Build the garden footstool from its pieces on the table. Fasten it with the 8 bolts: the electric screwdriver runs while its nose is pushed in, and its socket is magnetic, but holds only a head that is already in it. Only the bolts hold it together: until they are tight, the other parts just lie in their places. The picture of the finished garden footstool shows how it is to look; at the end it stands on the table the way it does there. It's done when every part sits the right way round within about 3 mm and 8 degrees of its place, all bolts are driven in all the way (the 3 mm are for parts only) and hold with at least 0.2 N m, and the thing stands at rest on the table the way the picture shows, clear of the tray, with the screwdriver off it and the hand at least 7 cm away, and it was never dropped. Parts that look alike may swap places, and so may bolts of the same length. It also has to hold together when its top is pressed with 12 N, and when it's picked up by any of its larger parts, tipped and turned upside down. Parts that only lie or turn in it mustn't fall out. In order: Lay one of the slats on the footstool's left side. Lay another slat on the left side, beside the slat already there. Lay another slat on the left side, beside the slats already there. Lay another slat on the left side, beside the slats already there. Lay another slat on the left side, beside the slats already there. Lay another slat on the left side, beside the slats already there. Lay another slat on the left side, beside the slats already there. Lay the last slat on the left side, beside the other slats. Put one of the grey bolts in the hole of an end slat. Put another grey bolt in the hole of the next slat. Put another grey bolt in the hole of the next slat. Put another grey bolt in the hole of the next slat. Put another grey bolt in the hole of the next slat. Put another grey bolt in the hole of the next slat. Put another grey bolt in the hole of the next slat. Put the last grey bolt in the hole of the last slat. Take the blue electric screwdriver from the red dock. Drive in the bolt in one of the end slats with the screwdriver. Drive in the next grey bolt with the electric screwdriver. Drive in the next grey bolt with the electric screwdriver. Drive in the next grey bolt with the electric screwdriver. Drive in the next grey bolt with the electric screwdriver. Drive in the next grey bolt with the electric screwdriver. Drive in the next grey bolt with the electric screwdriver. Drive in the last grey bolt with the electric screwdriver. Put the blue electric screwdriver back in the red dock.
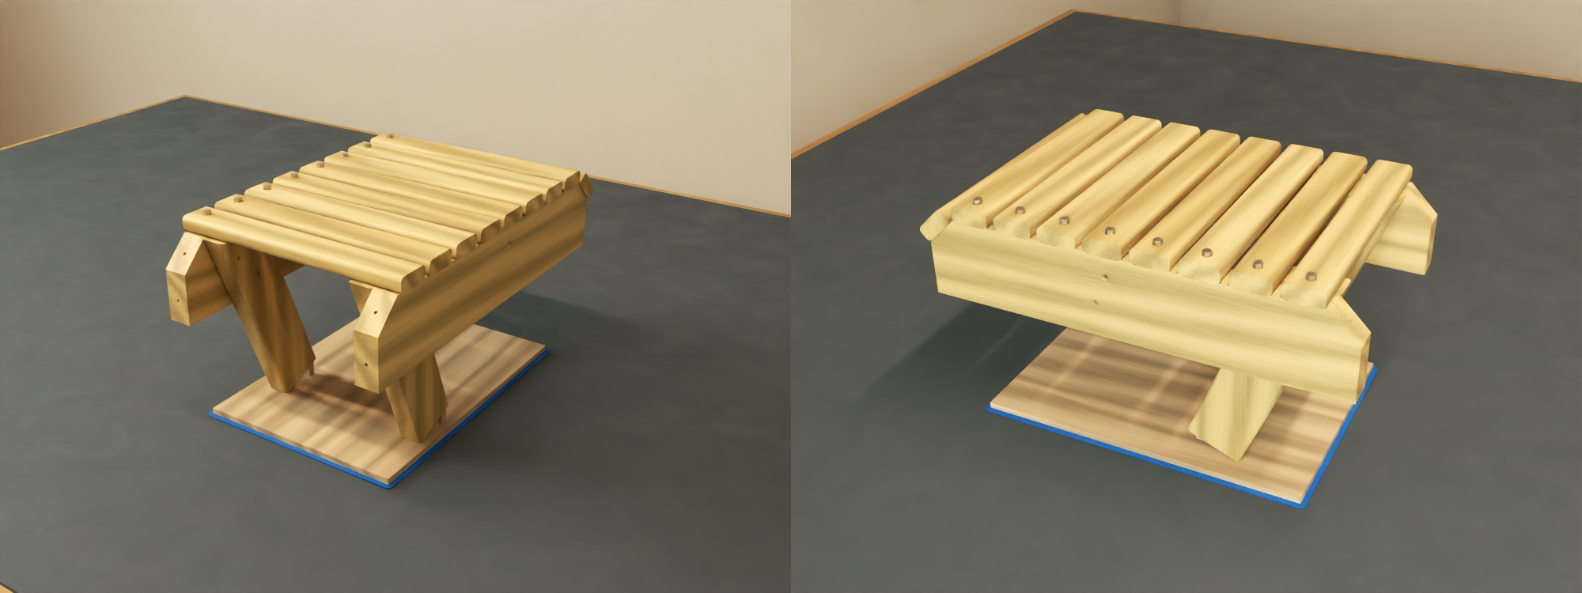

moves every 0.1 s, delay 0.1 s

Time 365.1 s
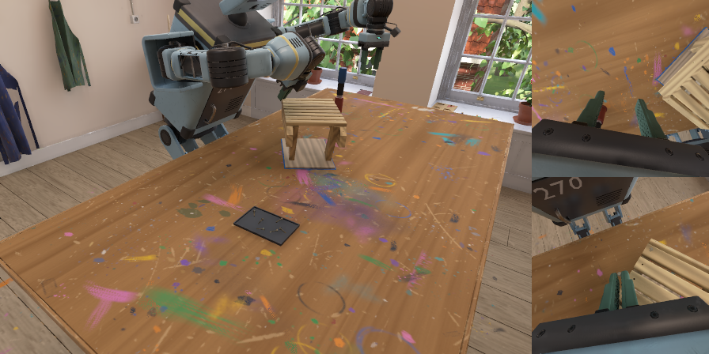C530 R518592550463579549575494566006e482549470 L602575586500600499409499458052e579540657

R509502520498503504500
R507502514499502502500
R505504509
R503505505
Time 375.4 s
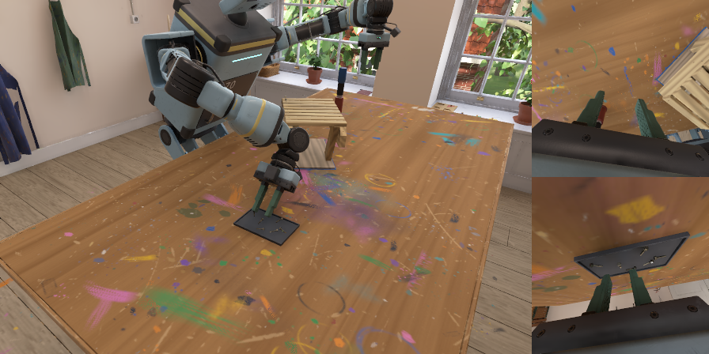C530 R501636430462571441584500446030e456557455 L602575586500600499409500458052e579540657

hold
R500500500
hold
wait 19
R500500500500500500484
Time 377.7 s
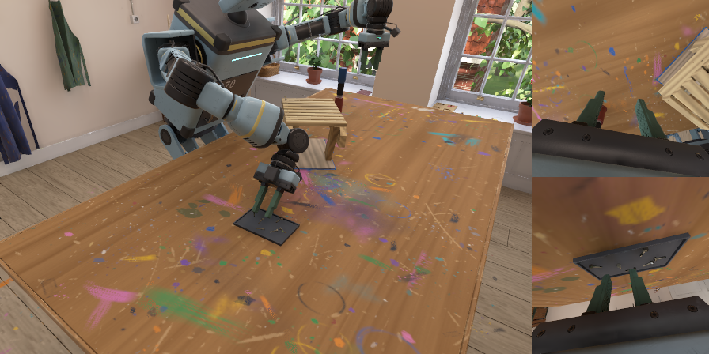C530 R500637430462571440584500446030e456557455 L602575586500600499409499458052e579540657

hold
hold
hold
hold
R500502499500498499500
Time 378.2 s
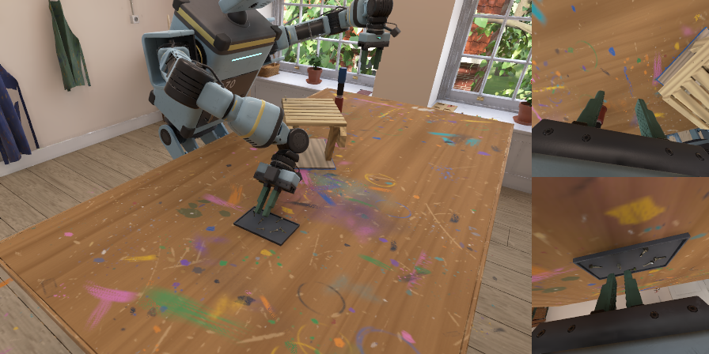C530 R500637430462571440584500446014e456557455 L602575586500600499409499458052e579540657

R500503499500497499500
R500504499
R501505499
R501505500
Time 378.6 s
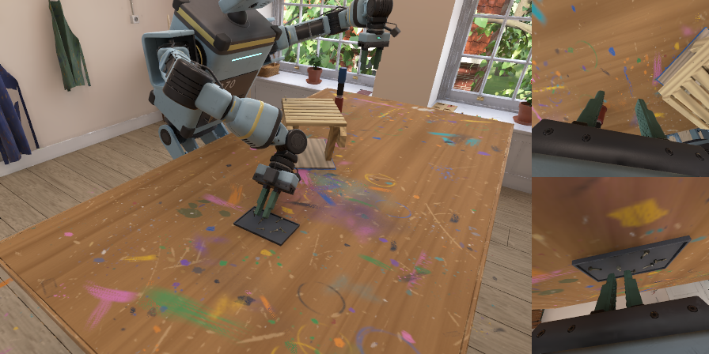C530 R501639430464571440586499449014e455558455 L602575586500600499409499458052e579540657

R500504500
R500503500
R500503500e499507499
R500503500
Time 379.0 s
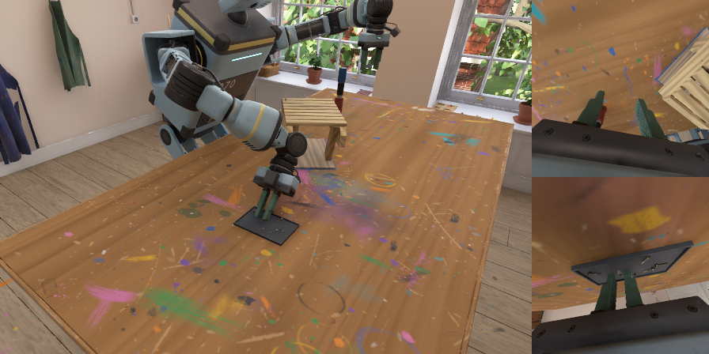C530 R501640430465571439586499449014e456560455 L602575586500600499409499458052e579541657

R499503500e497509499
R500500500e500500500 L500500500
hold
hold
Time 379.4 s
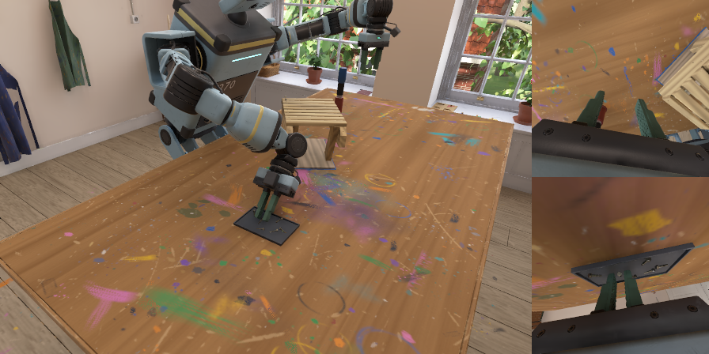C530 R501640430464571439586499449014e455561454 L602576586500600499409499458052e579541657

hold
hold
hold
R500500500500500500486
hold
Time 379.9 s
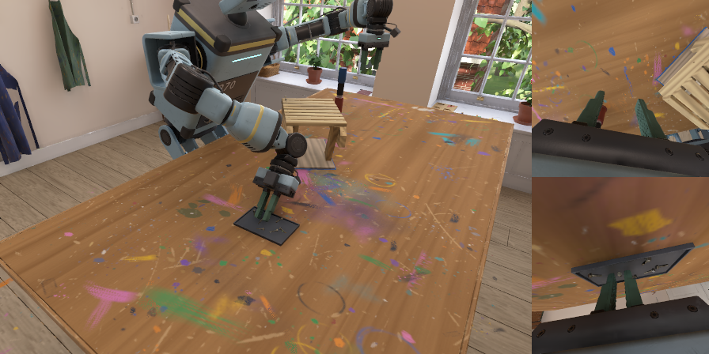C530 R501640430465571439586499449012e455561454 L602576586500600499409499458052e579541657

hold
hold
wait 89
R501494503
R502486509501500501500
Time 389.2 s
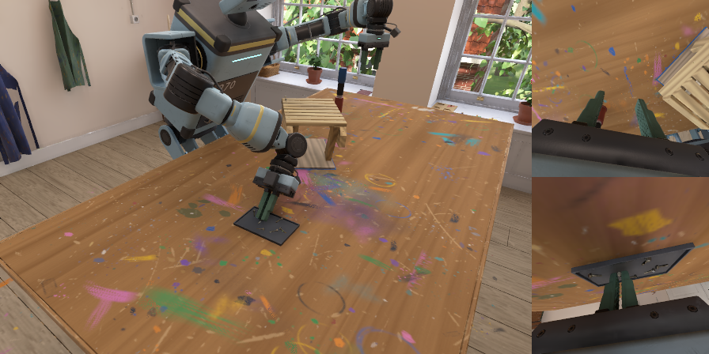C530 R501640430465571439586499449006e455560454 L602576586500600499409499458052e579541657

R503478519505499501500
R504473529510498502500
R506471537514498502500
R508472542516497502500
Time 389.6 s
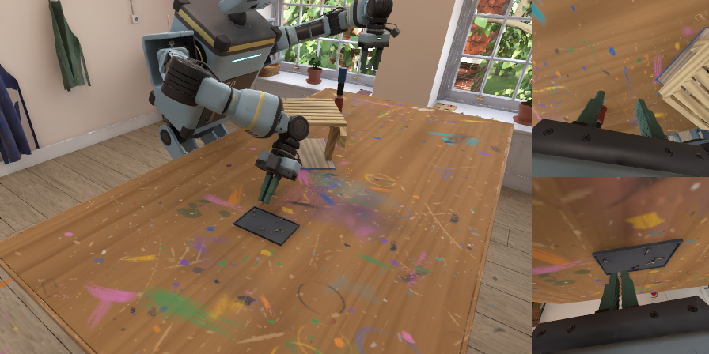C530 R502629442464578448587507451006e454554454 L602576586500600499409499458052e579541657

R508472545518496502500e501484502
R508472547519496501500
R508472548520496501500
R507474548521495501500
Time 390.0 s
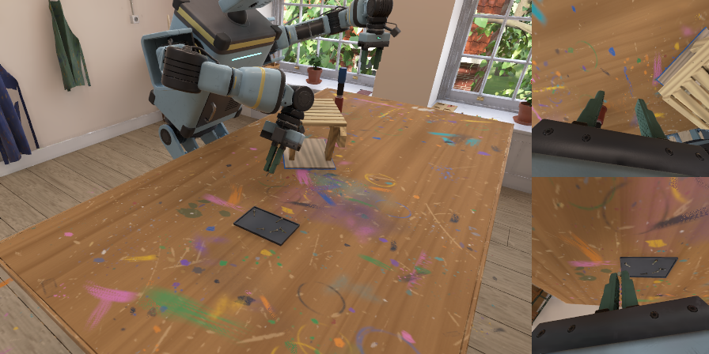C530 R506616462466589469590521461006e454549455 L602576586500600499409499458052e579540657

R509473547522494499500
R509474548522494498500
R510474549522493497500e504494503
R511475549522493496500
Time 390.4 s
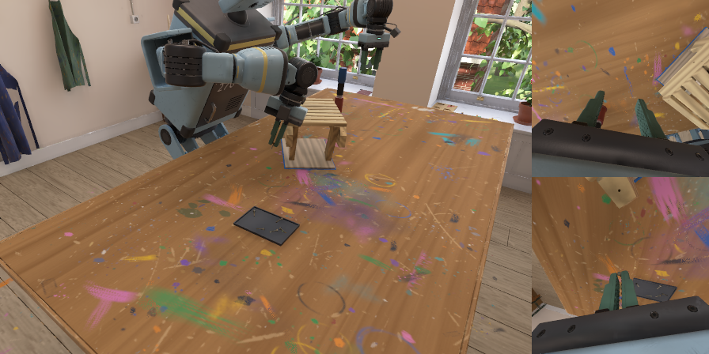C530 R509605483470595495593528478006e455546456 L602576586500600499409499458052e579541657

R510474549522493496500
R509472549522493495500
R508476549522494494500
R509478550521494493500
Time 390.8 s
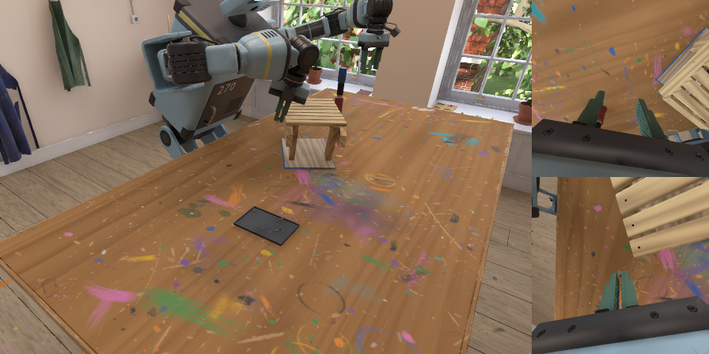C530 R513594504476594523597525497006e458546457 L602576586500600499409499458052e579542656

R511481552520494493500e511503503
R512484554519495492500
R512491555518495492500
R510499554517496492500
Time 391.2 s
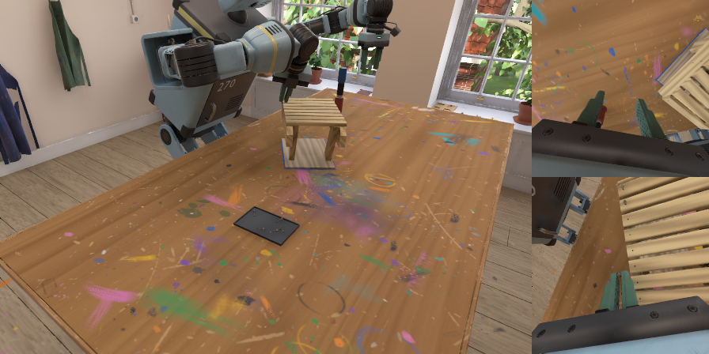C530 R517587527483587546598513511006e463548459 L602576586500600499409499458052e579540657

R510504549514497492500
R508509542512497493500
R506512532509498495500
R504512521505499497500
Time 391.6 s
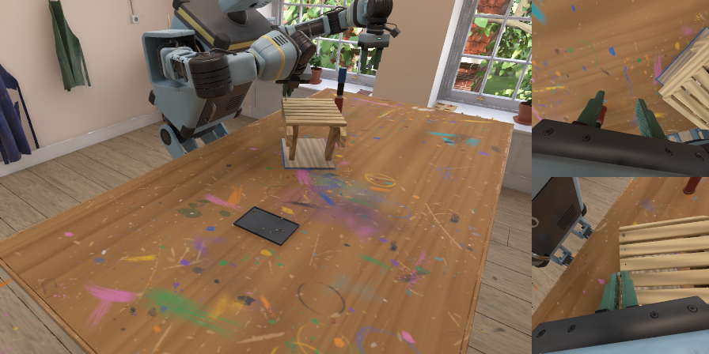C530 R521590545489579560599501517006e470555461 L602576586500600499409499458052e579540657

R502511512
R501511506501500499500
R500509503
R500506501
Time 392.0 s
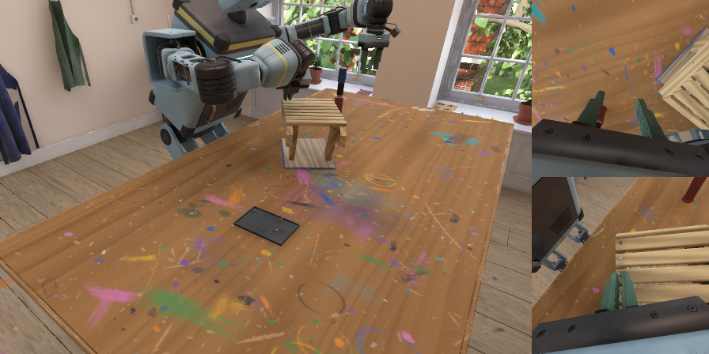C530 R521594549490578562598499517006e471558462 L602576586500600499409499458052e579540657

R500504500
hold
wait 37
R501500500
R501502501
